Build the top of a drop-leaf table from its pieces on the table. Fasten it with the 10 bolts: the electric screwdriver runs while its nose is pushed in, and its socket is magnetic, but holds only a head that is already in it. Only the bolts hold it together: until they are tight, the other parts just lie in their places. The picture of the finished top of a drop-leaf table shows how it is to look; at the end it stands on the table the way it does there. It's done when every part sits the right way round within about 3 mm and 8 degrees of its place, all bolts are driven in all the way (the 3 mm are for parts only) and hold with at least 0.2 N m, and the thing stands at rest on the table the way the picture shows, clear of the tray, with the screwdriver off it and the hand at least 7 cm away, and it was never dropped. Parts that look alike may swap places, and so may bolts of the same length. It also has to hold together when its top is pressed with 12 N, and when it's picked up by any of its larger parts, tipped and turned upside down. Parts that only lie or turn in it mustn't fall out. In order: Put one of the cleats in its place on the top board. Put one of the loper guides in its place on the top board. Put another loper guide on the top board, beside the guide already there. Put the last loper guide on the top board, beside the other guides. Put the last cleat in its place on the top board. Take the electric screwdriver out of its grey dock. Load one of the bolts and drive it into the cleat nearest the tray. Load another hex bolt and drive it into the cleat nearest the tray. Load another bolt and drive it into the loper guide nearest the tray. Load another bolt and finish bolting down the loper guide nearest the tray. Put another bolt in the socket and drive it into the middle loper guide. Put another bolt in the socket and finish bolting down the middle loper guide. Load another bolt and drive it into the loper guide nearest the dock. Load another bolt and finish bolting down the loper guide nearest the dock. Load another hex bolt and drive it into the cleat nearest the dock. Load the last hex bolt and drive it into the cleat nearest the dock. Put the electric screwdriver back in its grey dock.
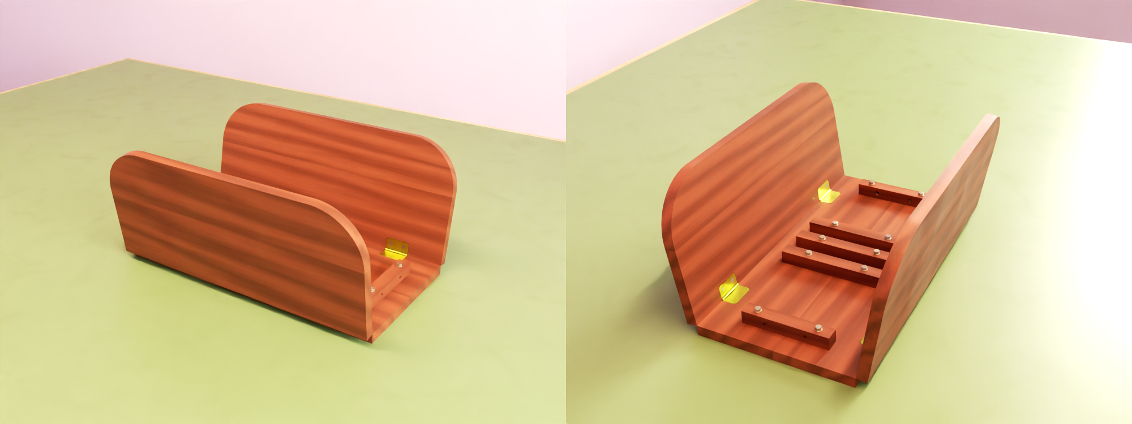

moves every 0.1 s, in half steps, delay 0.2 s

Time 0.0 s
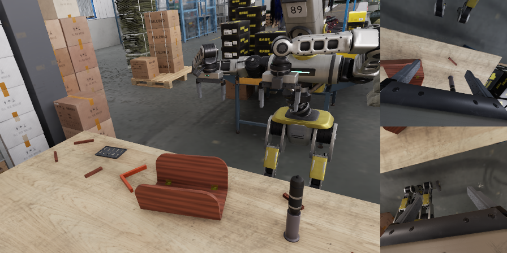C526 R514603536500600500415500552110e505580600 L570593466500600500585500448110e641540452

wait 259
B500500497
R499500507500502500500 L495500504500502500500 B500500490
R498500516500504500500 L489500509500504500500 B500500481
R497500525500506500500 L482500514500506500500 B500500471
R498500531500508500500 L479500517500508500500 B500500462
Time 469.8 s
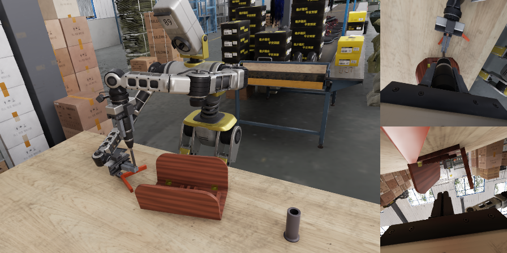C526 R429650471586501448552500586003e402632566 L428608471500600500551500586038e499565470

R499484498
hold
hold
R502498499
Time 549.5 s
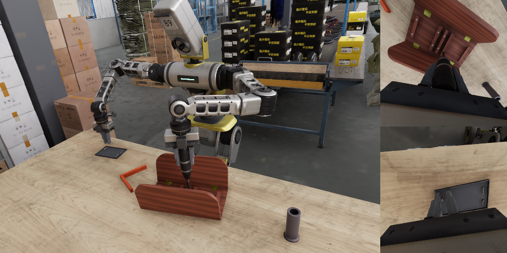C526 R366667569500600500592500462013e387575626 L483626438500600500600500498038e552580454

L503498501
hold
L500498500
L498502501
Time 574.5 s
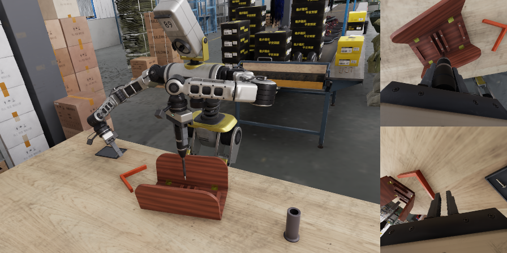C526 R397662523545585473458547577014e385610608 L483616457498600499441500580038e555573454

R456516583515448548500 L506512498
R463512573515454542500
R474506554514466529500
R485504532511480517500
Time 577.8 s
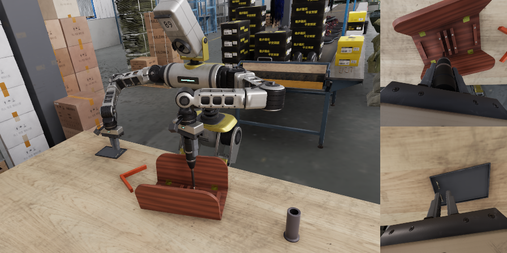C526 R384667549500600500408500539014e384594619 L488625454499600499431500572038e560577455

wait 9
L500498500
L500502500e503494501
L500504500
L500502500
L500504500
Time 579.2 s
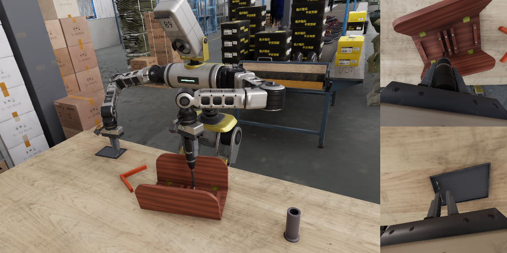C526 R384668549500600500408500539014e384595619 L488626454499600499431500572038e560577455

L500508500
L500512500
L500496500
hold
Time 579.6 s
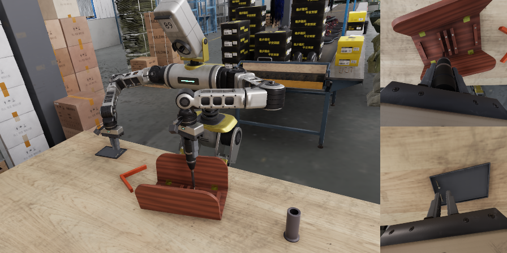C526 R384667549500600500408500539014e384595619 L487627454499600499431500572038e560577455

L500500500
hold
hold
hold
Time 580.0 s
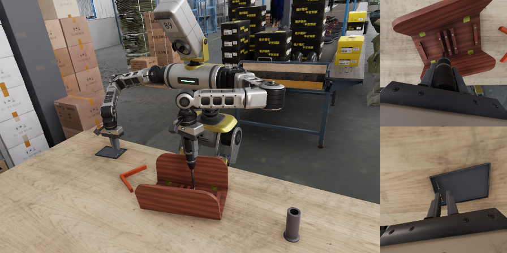C526 R384667549500600500408500539014e384595619 L487626453499600499431500572038e560577455

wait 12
L502498499
L502500499
hold
L500504500
L500508500
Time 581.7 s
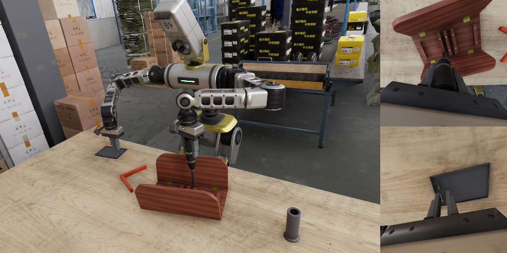C526 R384667549500600500408500539014e384595619 L488626453499600499431500572038e560577455

L501512502
L501516502
L500496500
hold
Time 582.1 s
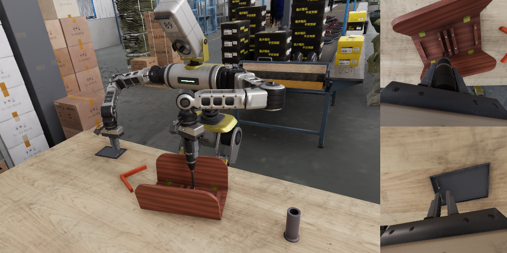C526 R384667549500600500408500539014e384595619 L488627454499600499431500572038e560577455

hold
hold
hold
hold
hold
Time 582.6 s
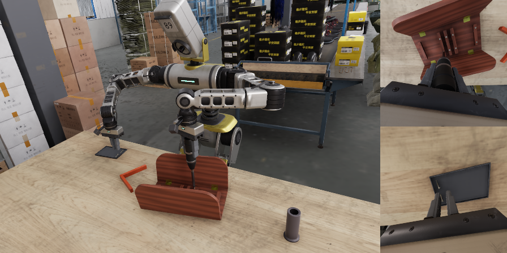C526 R384667549500600500408500539014e384595619 L488626454499600499431500572038e560577455

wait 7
L500500500
L500496500
L500492500
hold
L499496498
L499500498
L499502498
L500502500
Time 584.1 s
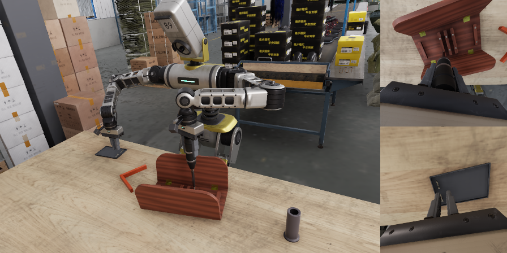C526 R384667549500600500408500539014e384595619 L488626453499600499431500572038e560577455

L501504502
L501508502
L500512500
L500498500500500500500
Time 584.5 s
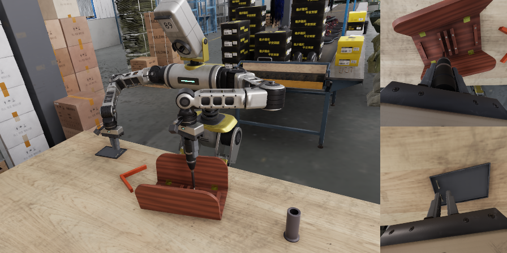C526 R384667549500600500408500539014e384595619 L488626453499600499431500572038e560577455

hold
hold
hold
hold
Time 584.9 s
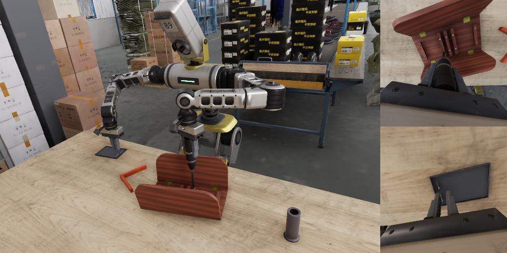C526 R384667549500600500408500539014e384595619 L488626453499600499431500572038e560577455

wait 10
L500498500
L500494500
L500492500
L500492500
hold
L501500502
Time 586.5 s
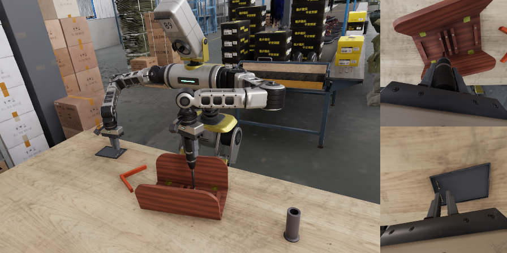C526 R384667549500600500408500539014e384595619 L488626453499600499431500572038e560577455

L501502502
L500504500
L500504500
L500506500
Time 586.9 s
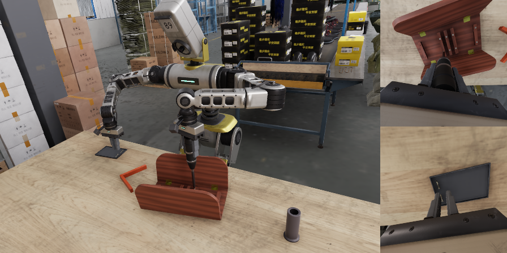C526 R384667549500600500408500539014e384595619 L488626454499600499431500572038e560577455

L500512500
L500516500
L500496500
hold
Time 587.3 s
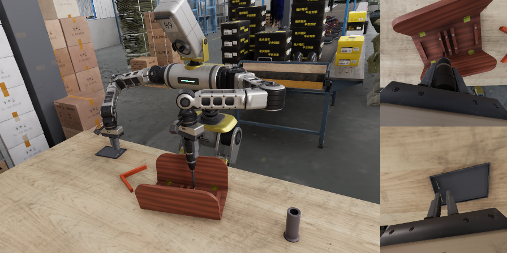C526 R384667549500600500408500539014e384595619 L488627454499600499431500572038e560577455

hold
hold
L500500500
hold
hold
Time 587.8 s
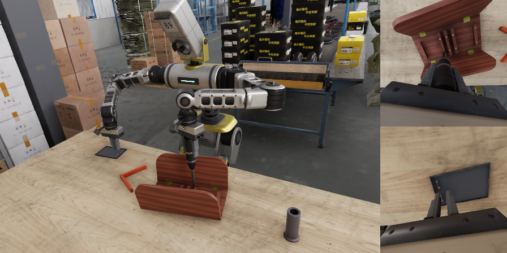C526 R384667549500600500408500539014e384595619 L488626454499600499431500572038e560577455

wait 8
L500496500
L501492502
L501490502
L501494502
L500500500
L500504500
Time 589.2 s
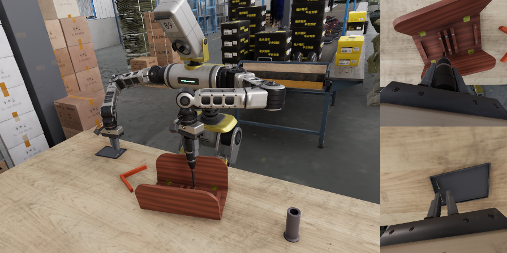C526 R384667549500600500408500539014e384595619 L488626454499600499431500572038e560577455

hold
L500502500
L500506500
L500510500
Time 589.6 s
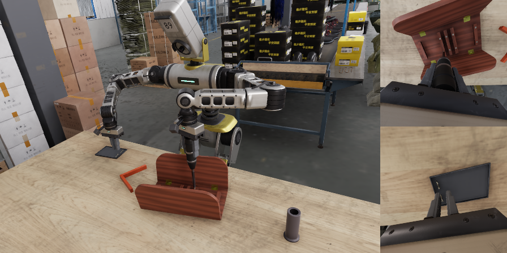C526 R384667549500600500408500539014e384595619 L488626454499600499431500572038e560577455

L500510500
L500508500
L500506500
hold
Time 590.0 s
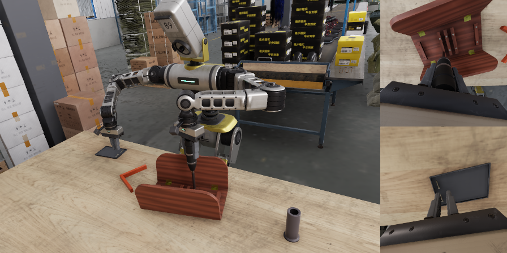C526 R384667549500600500408500539014e384595619 L488629454499600499431500572038e560578455

hold
hold
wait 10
L500500500
L500506500
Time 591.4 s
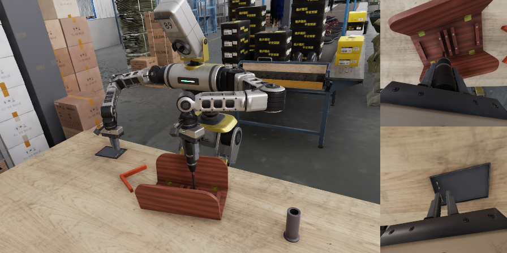C526 R384667549500600500408500539014e384595619 L488629454499600499431500572038e560579455

L500510500
L500512500
hold
L503508501
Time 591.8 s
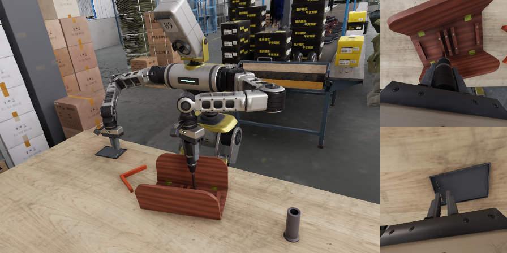C526 R384667549500600500408500539014e384595619 L488630454499600499431500572038e560579455

L503510501
hold
hold
L503508501
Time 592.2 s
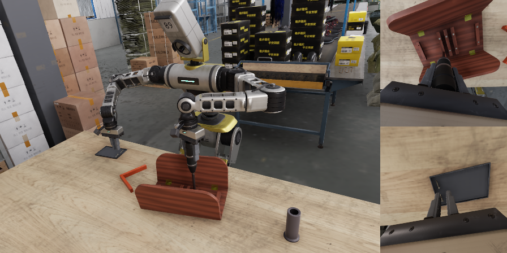C526 R384667549500600500408500539014e384595619 L488631454499600499431500572038e561579455

hold
hold
hold
Le500528500
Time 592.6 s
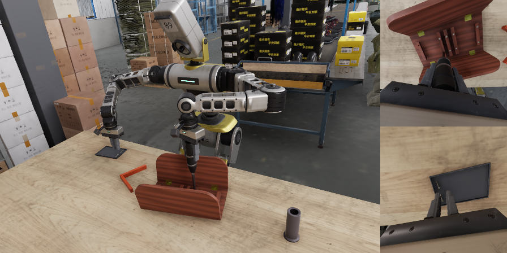C526 R384667549500600500408500539014e384595619 L488631454499600499431500572038e561579455

Re500500500 L503510501
Le500512500
hold
hold
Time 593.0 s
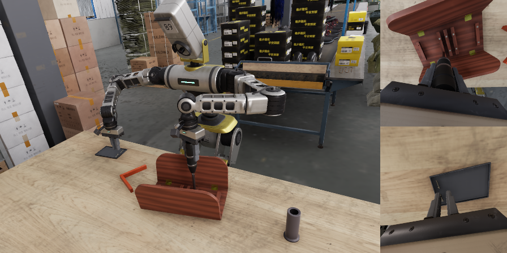C526 R383667549500600500408500539014e384596619 L488630454499600499431500572038e561582455

L502508499
L502510499
hold
L501510502
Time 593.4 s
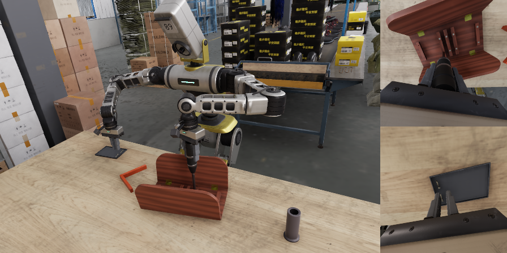C526 R384667549500600500408500539014e384595619 L488631454498600499431500572038e561582455

hold
L503510501
L502510499
hold
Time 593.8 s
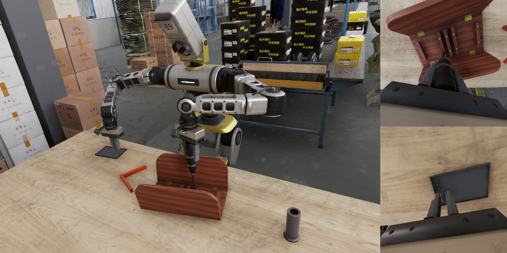C526 R384667549500600500408500539014e384595619 L488631454499600498431500572038e561582455

hold
L503510501
hold
hold
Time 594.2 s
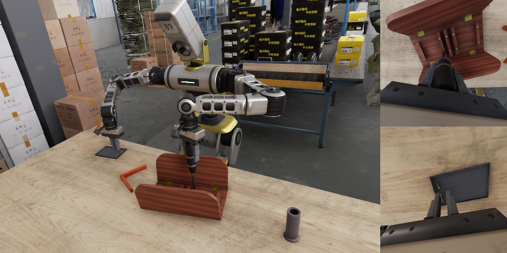C526 R384667549500600500408500539014e384596619 L488631454499600499431500572038e561583455

L502510499
hold
hold
L501510502
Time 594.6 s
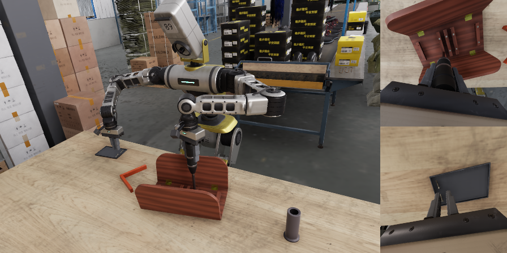C526 R384667549500600500408500539014e384596619 L488632454498600499431500572038e561583455

hold
hold
L502510499
hold
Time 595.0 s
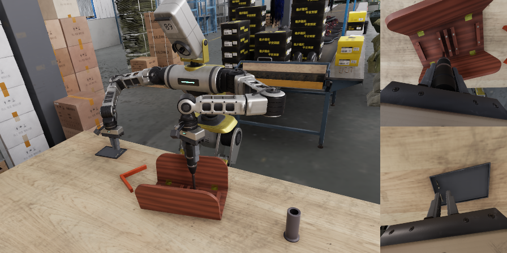C526 R384667549500600500408500539014e384596619 L488632454499600499431500572038e561583455

hold
L503510501
hold
hold
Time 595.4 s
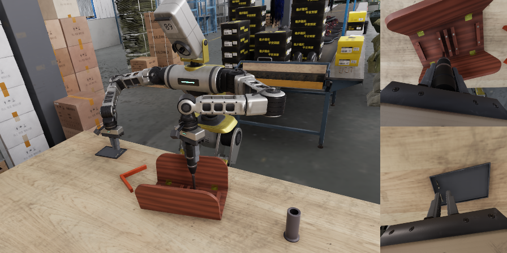C526 R384667549500600500408500539014e384596619 L488632454499600499431500572038e561583455

hold
L502510499
hold
hold
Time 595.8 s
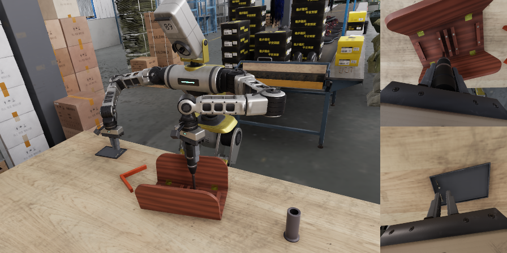C526 R384667549500600500408500539014e384596619 L488632454498600499431500572038e561583455

L503510501
hold
hold
L502510499
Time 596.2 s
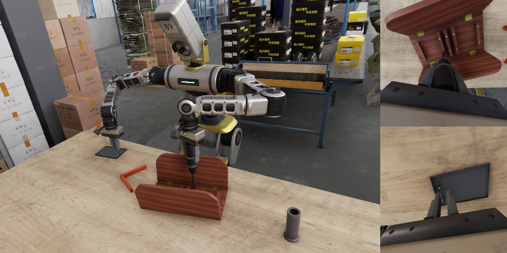C526 R384667549500600500408500539014e384596619 L488632454498600499431500572038e561583455

hold
hold
L501510502
hold
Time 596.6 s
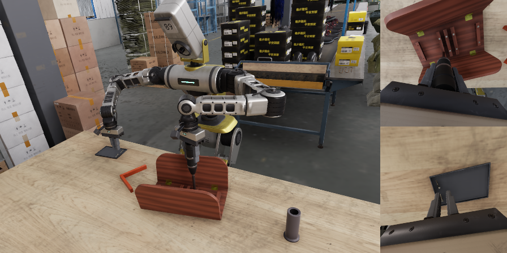C526 R384667549500600500408500539014e384595619 L488632454499600499431500572038e561583455

L503510501
hold
hold
hold
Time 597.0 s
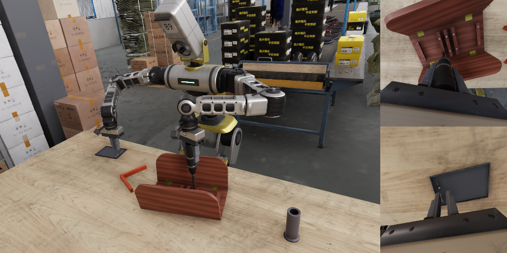C526 R384667549500600500408500539014e384595619 L488632454499600498431500572038e561583455

hold
hold
hold
hold
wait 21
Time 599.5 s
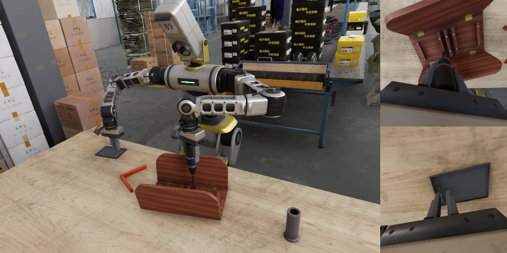C526 R384667549500600500408500539014e384596619 L488632454498600498431500572038e561583455

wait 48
R501504502
R504512509
R506518515
R509520516
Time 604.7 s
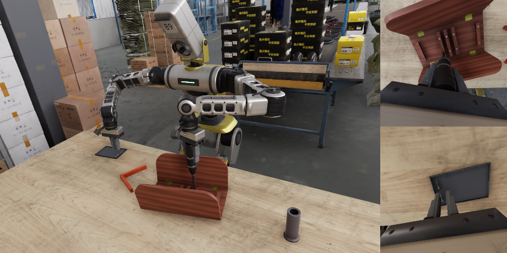C526 R384668549500600500408500539014e384595619 L488632454498600498431500572038e561583455

R508518514
R503518507
R501514502
R499508498
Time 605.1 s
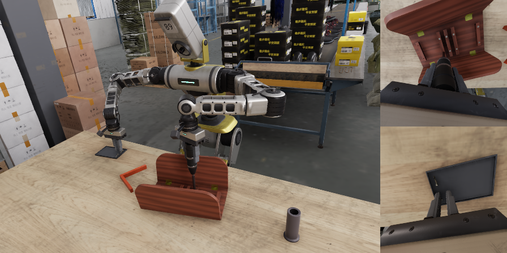C526 R385672553500600500408500539014e384594621 L488632454498600498431500572038e561583455

hold
R496502502
R491502504
R489502505
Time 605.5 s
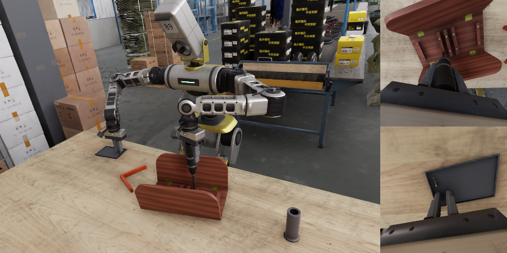C526 R385673553500600500408500539014e384594621 L488632454498600498431500572038e561583455

R493502503
R496502502
R498500501
R498496501
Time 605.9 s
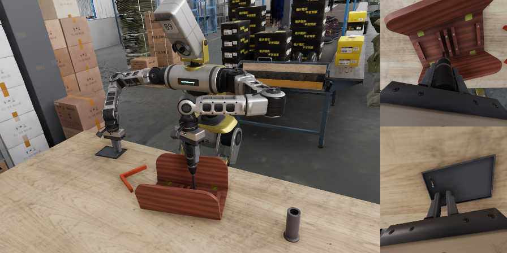C526 R383673554500600500408500539014e384593621 L488632454498600498431500572038e561583455

R503492497
R514494492
R520502490
R510512494
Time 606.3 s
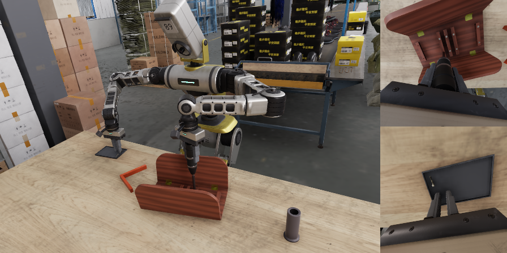C526 R384672553500600500408500539014e384593621 L488632454498600498431500572038e561583455

R504516498
hold
R500504500
R500502500500500500486
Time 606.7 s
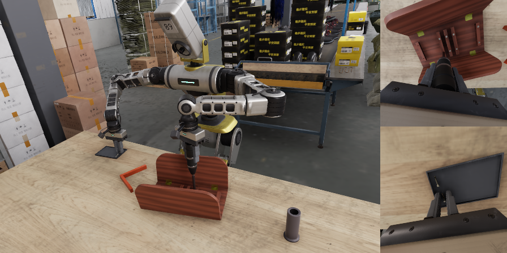C526 R386674552500600500408500539014e384595620 L488632454498600498431500572038e561583455

hold
hold
hold
hold
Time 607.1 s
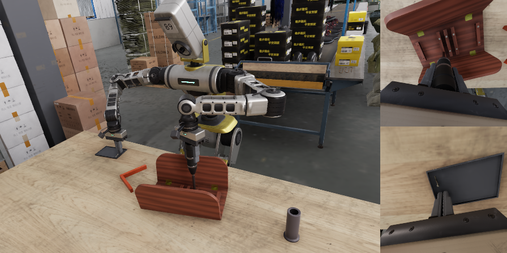C526 R386674552500600500408500539002e384595620 L488632454498600498431500572038e561583455

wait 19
R500500500
R501482497 L502500499
R503460492498504496500 L503488501
R517458467493520483500 L503472501
R534468439485538469500 L499454503500502500500
